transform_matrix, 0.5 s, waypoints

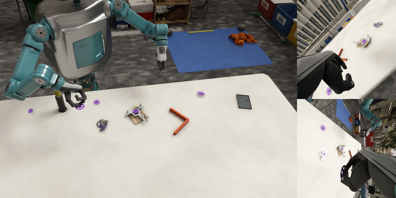R 496 -294 991, 57 -8 -82, -2 99 -12, 0, tips 17 38 107, 19 52 108, 6 44 67. L 483 253 912, 0 0 -100, -82 58 0, 9, tips 18 -30 106, 18 -65 108, 6 -43 74. Base. Camera 1258 -635 1876, -48 50 -72, 69 72 4
right matrix: -0.819 -0.022 0.573 0.496 -0.084 0.993 -0.082 -0.294 -0.567 -0.116 -0.815 0.991; gripper: 0.000; thumb: 0.017 0.038 0.107; index: 0.019 0.052 0.108; middle: 0.006 0.044 0.067
left matrix: -0.575 -0.818 -0.002 0.483 -0.818 0.575 -0.002 0.253 0.003 0.000 -1.000 0.912; gripper: 0.009; thumb: 0.018 -0.030 0.106; index: 0.018 -0.065 0.108; middle: 0.006 -0.043 0.074
base: 0.000 0.000 0.000

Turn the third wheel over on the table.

right thumb: 0.017 0.041 0.105; index: 0.019 0.050 0.107
left matrix: -0.576 -0.818 -0.001 0.483 -0.818 0.576 -0.003 0.253 0.003 -0.001 -1.000 0.912; index: 0.018 -0.064 0.107
